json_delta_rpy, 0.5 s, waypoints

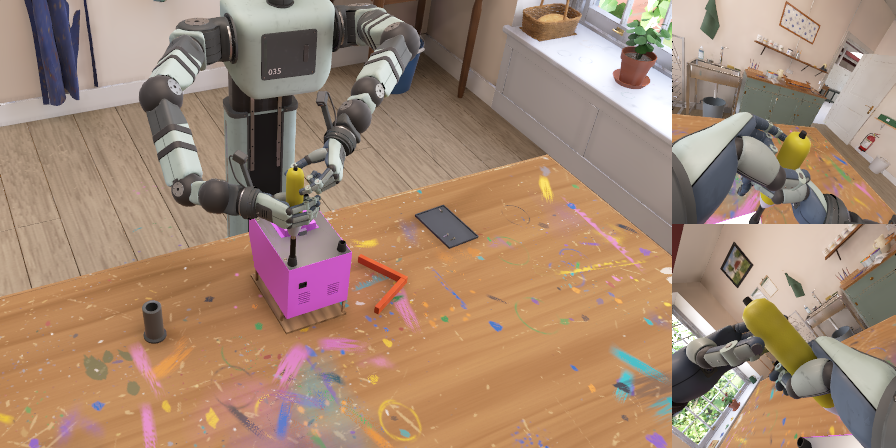R 688 -133 335, 2 100 5, 100 -2 2, 0, tips 11 47 97, 17 36 102, 4 33 100, -9 36 101. L 686 -174 389, 10 -94 -34, -99 -10 1, 32, tips 12 -9 104, 13 -69 105, 5 -37 63, -8 -34 55. Base. Camera 1753 -579 1218, -71 32 -63, 37 93 7

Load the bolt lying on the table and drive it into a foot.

{"right": {"position": {"x": 0.2, "y": -0.1, "z": -2.8}, "rotation": {"roll": 0.2, "pitch": 0.3, "yaw": 0.0}, "thumb": {"thumb_x": 4.0, "thumb_y": 16.0, "thumb_z": -9.0}, "index": {"index_x": -2.0, "index_y": -15.0, "index_z": -8.9}, "middle": {"middle_x": 0.5, "middle_y": -0.9, "middle_z": -0.8}, "ring": {"ring_x": 0.4, "ring_y": -2.0, "ring_z": -0.5}}, "left": {"position": {"x": -0.2, "y": 0.1, "z": 0.2}, "grip": 0.28, "thumb": {"thumb_x": -0.1, "thumb_y": -5.8, "thumb_z": 0.0}, "index": {"index_x": 0.0, "index_y": 5.2, "index_z": 0.0}, "middle": {"middle_x": 0.0, "middle_y": 0.0, "middle_z": 0.3}, "ring": {"ring_x": 0.0, "ring_y": 0.0, "ring_z": -0.3}}, "base": {"forward": 0.0, "left": 0.1, "turn_left": 0.0}}
